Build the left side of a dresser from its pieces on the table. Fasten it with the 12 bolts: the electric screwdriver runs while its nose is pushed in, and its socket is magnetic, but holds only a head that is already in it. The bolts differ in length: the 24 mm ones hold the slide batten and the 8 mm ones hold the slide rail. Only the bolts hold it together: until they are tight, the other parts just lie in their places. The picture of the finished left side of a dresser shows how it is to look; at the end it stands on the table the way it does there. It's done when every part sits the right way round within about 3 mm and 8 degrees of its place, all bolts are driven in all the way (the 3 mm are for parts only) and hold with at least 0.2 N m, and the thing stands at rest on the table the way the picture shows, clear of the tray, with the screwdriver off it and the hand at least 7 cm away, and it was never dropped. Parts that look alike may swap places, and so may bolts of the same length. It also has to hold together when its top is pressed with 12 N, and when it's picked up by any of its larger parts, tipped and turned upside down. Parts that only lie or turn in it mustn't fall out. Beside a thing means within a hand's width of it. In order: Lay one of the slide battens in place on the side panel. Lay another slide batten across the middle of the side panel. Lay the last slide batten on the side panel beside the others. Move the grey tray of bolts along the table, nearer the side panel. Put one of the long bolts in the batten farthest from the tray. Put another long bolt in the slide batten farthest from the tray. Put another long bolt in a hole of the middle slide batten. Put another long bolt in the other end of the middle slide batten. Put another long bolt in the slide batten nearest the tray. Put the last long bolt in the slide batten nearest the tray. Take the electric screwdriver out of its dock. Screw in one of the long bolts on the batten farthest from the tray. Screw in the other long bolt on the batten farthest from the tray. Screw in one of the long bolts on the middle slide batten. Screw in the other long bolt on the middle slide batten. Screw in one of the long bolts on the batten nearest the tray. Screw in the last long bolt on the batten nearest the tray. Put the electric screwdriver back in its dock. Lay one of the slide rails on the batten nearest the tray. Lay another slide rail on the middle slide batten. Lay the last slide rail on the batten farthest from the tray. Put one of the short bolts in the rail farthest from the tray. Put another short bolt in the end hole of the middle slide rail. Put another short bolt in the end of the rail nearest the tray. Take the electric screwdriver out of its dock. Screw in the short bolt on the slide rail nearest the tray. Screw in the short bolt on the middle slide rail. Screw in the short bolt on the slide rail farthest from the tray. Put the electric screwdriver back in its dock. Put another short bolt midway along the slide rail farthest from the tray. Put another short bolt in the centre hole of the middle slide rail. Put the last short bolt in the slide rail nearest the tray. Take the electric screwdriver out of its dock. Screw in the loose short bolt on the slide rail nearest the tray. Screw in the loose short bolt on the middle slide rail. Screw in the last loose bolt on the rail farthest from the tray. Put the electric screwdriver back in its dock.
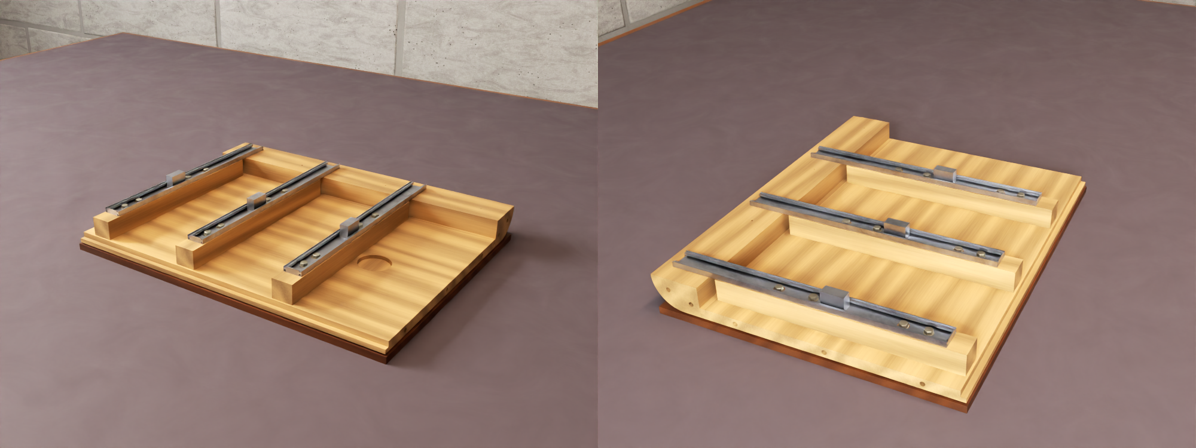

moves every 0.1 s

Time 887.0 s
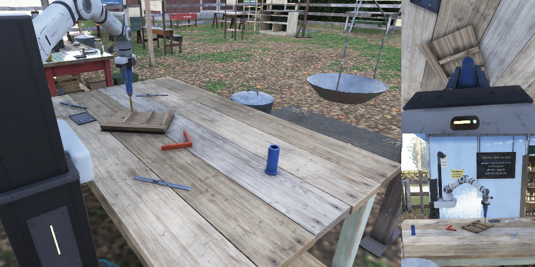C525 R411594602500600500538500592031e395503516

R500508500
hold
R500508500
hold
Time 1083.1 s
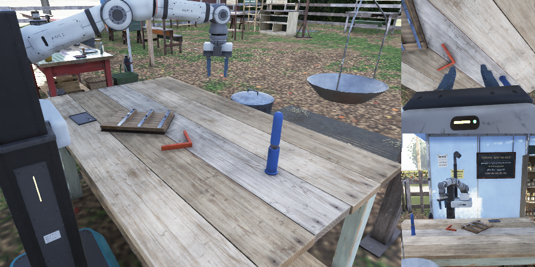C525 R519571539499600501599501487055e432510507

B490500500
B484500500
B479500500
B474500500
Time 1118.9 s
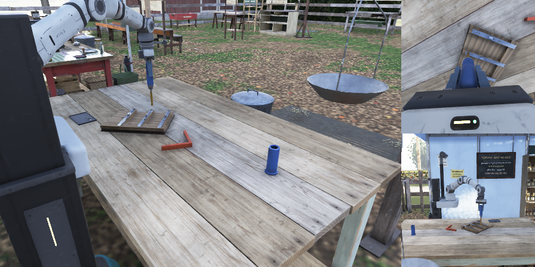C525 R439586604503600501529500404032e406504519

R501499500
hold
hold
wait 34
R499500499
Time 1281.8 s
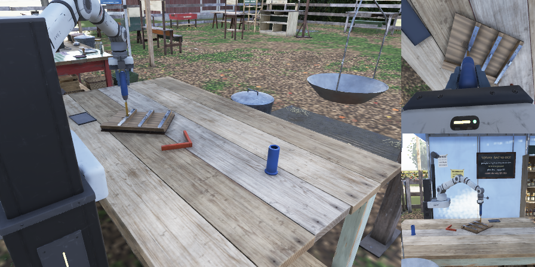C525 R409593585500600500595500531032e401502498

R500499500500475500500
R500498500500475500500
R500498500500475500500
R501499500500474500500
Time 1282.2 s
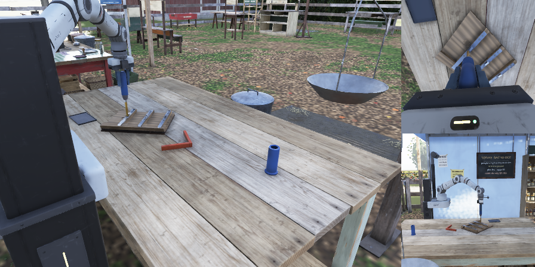C525 R409593585500600500577500564032e401502498

R501499500500474500500
R500499500500480500500
R500499500500490500500
hold
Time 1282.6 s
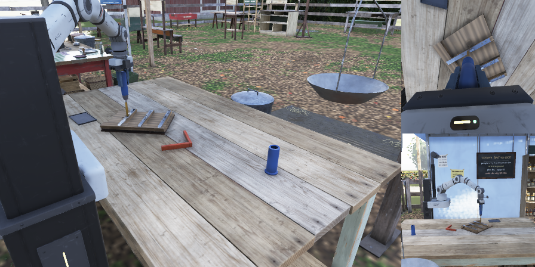C525 R409593585500600500552500586032e401503498

R500500500
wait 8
R500501500
R500503500
R500506500
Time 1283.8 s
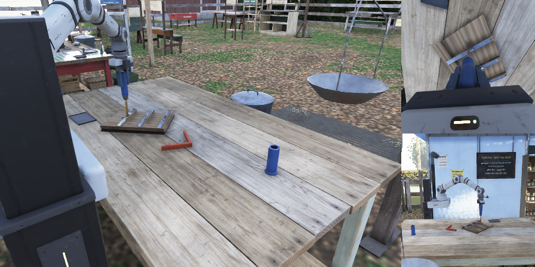C525 R409593585500600500552501586032e401503499

R500508500
R500508500
R500507500
hold
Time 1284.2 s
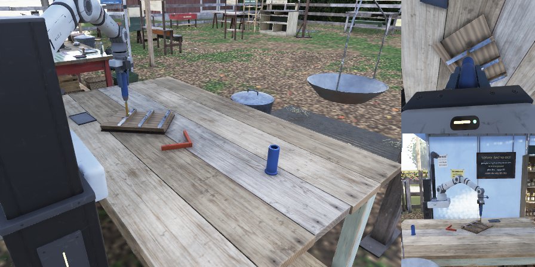C525 R409594585500600500552500586032e401504499

hold
R500508500
hold
hold
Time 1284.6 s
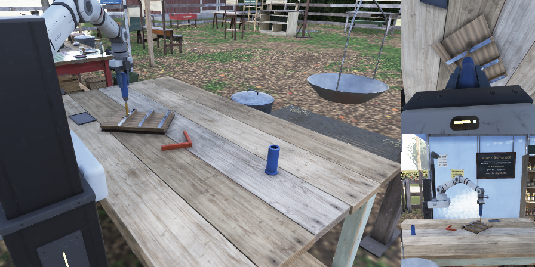C525 R409594585499600500552500586032e401504499

hold
R500508500
hold
hold
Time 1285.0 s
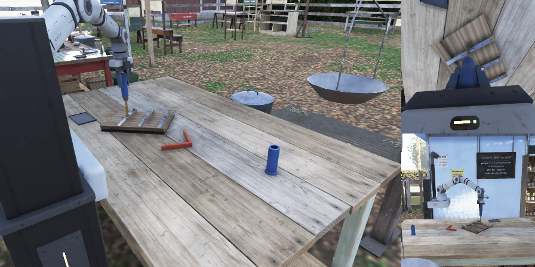C525 R409595585500600500552500586032e401504499

R500508500
hold
R500508500
hold
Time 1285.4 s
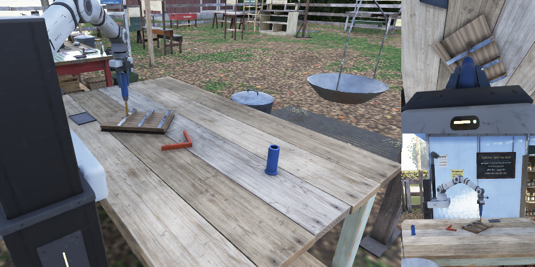C525 R409595585499600500552500586032e401504499

R500508500
hold
R500508500
hold
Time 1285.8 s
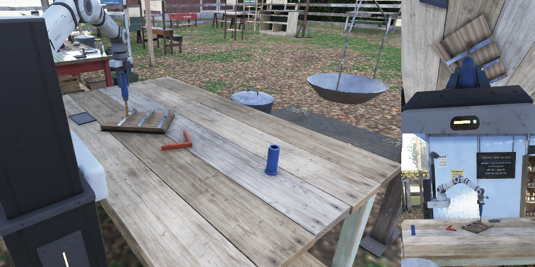C525 R409595585499600500552500586032e401504499

hold
R500508500
hold
hold
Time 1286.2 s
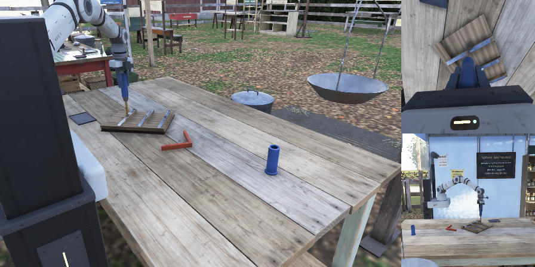C525 R409595585499600500552500586032e401504499

hold
hold
hold
hold
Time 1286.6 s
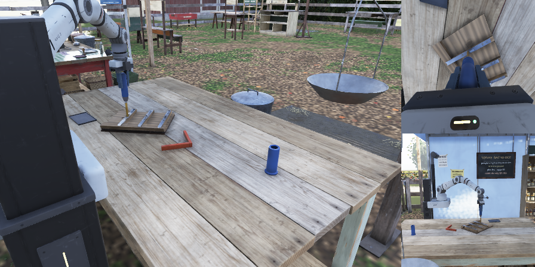C525 R409595585500600500552500586032e401504499

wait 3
R501507500
R501504500
R500502500
R500499500
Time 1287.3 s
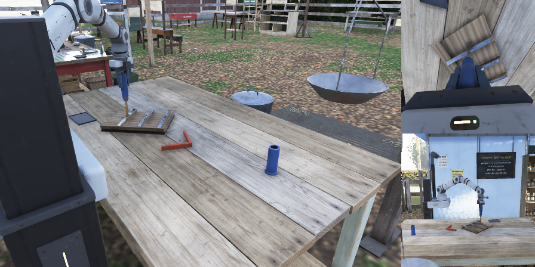C525 R409595585499600500552501586032e401504499

R500498500
hold
hold
hold
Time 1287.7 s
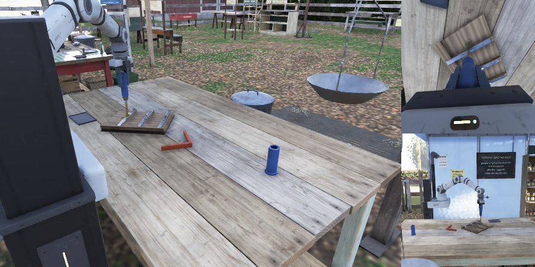C525 R409594585499600500552501586032e401503499

hold
hold
hold
hold
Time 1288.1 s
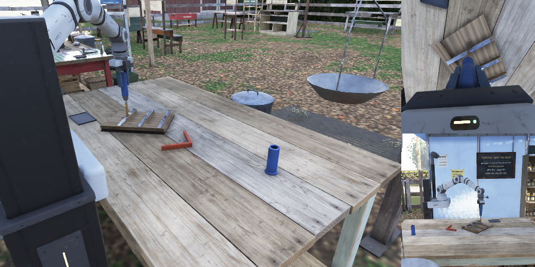C525 R409594585499600500552501586032e401503499

hold
hold
hold
hold
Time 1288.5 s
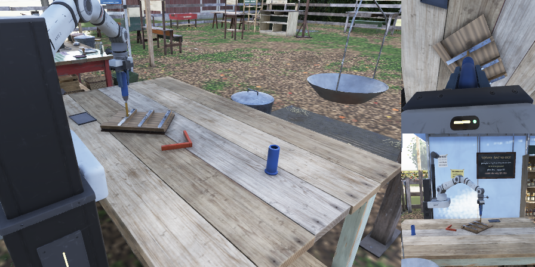C525 R409594585499600500552501586032e401503499

hold
hold
hold
hold
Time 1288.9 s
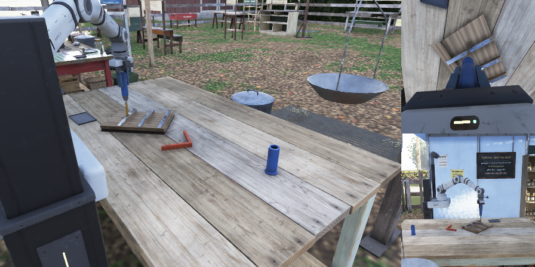C525 R409594585499600500552501586032e401503499

hold
hold
hold
hold
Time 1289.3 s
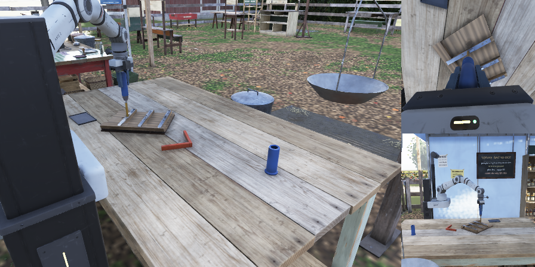C525 R409594585499600500552501586032e401503499

hold
hold
hold
hold
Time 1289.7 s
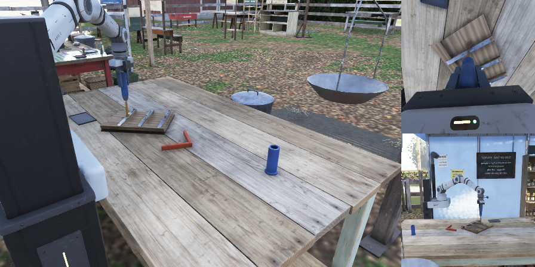C525 R409594585499600500552501586032e401503499

hold
hold
hold
hold
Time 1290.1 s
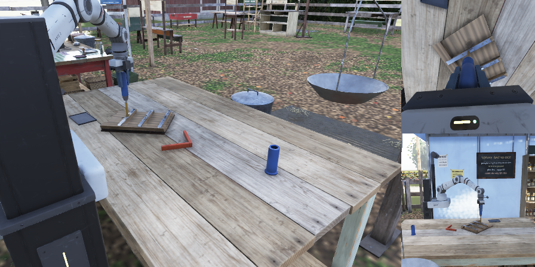C525 R409594585499600500552501586032e401503499

hold
hold
hold
hold
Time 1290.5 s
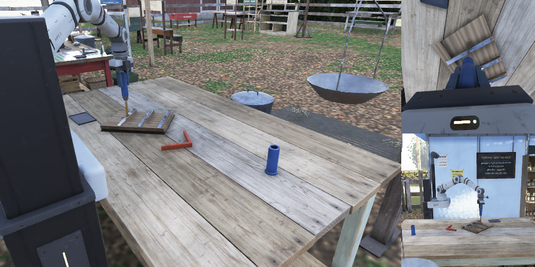C525 R409594585499600500552501586032e401503499

hold
hold
hold
hold
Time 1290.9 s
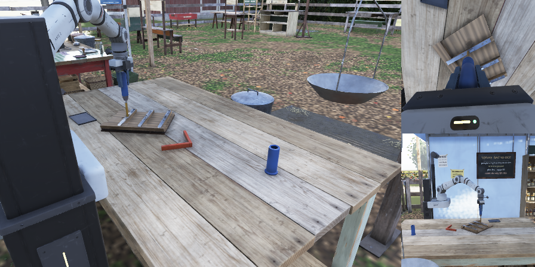C525 R409594585499600500552501586032e401503499

hold
hold
hold
R500500500
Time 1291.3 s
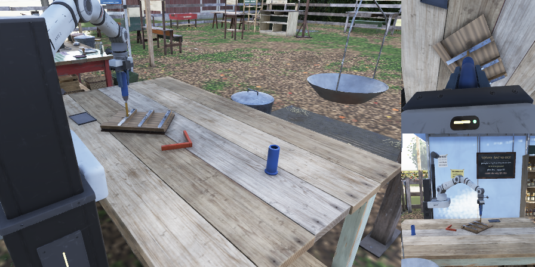C525 R409594585499600500552501586032e401503499

R500499500
R501497500
R501496500
R501495500
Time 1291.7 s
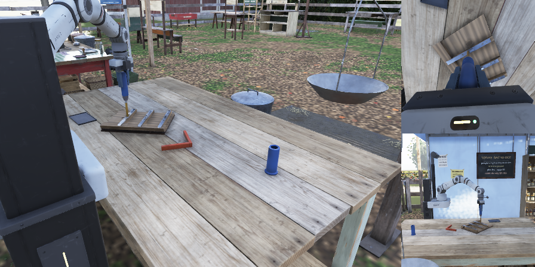C525 R409594585499600500552501586032e401503499

R500493500
R500491500
R500490499
R500491499
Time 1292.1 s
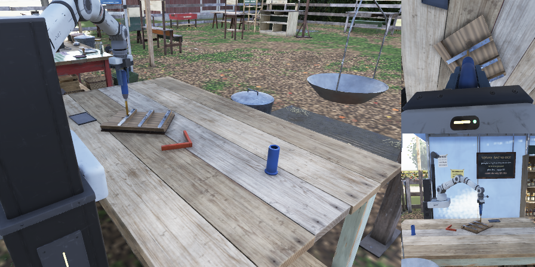C525 R409591585499600500552501586032e401502498

R500489499
R504489499
R509491499
R520491498
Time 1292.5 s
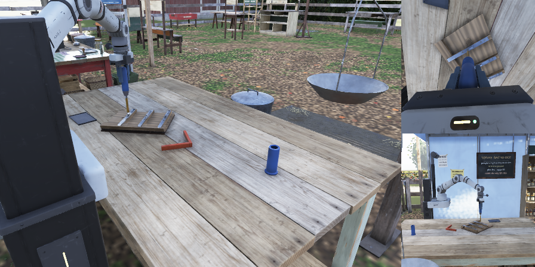C525 R410588585500600500552501586032e402500497

R530490497
R537493496
R538499496501500499500
R529502498
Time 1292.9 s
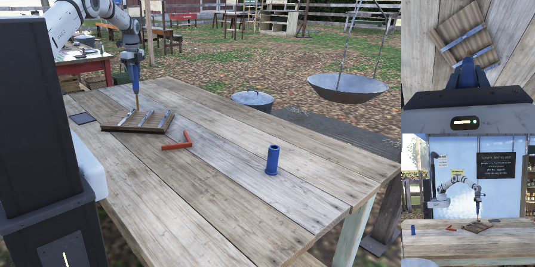C525 R426586584500600500552500586032e409500496

R518501499
R509500499
hold
hold
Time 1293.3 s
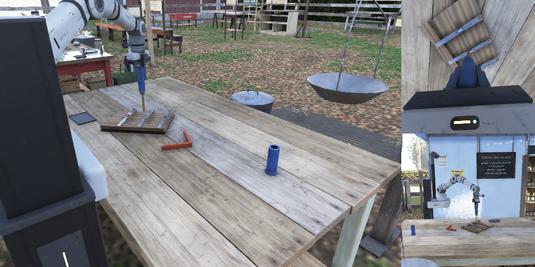C525 R431586583500600500552500586032e412501496

R500498500
hold
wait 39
R501501499
R503504498
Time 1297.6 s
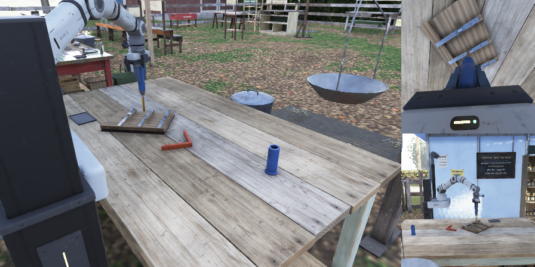C525 R431587583500600500552500586032e412501496

R504507497
R505507497
R504506497
R503504498
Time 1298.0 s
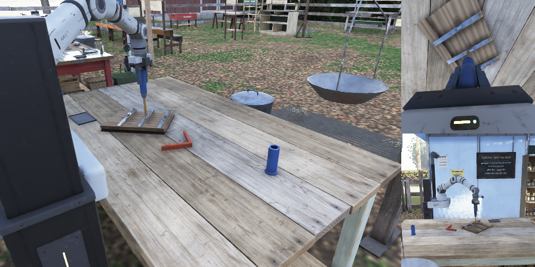C525 R433590582500600500552500586032e413502496

R501504499
R500504499
R500503500
R500502501
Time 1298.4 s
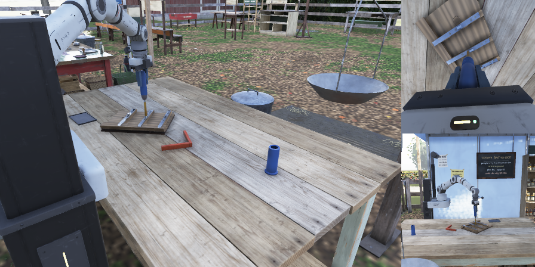C525 R433592582500600500552500586032e413503496

R500501501
R500501500
R500501500
R500501500
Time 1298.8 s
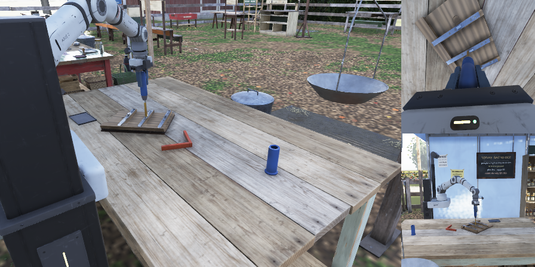C525 R433593582500600500552500586032e413504497

R500501500
hold
hold
hold
hold
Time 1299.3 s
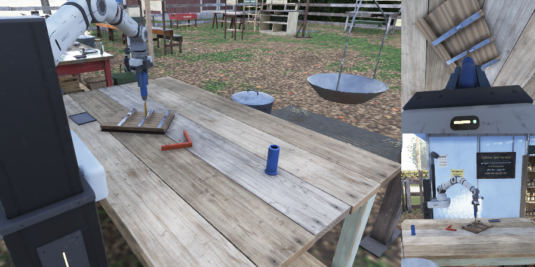C525 R433593582500600500552500586032e413504497

hold
hold
hold
R500500499
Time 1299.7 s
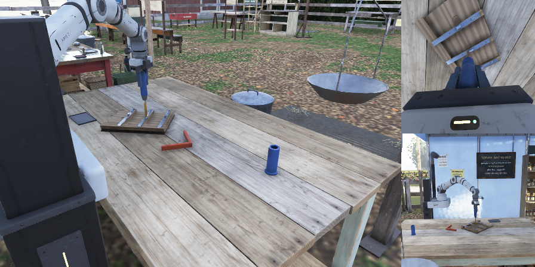C525 R433593582500600500552500586032e413504497

R500500498
hold
R500499498
hold
